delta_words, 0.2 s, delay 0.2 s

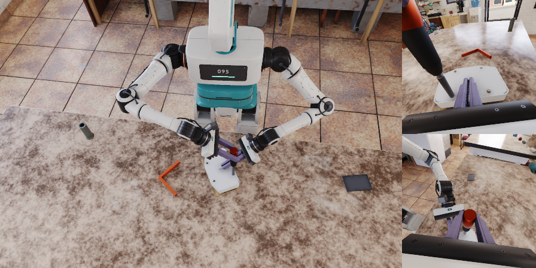R 61 1160 631, 72 69 -6, -8 0 -100, 34. L 13 1343 672, -81 52 -27, -32 0 95, 4. Base. Camera 2176, -6 84 54, 100 7 0

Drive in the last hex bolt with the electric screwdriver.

R down 7 tipaway 0 close 9 L right 1 down 5 tipright 1 open 3 B500500500
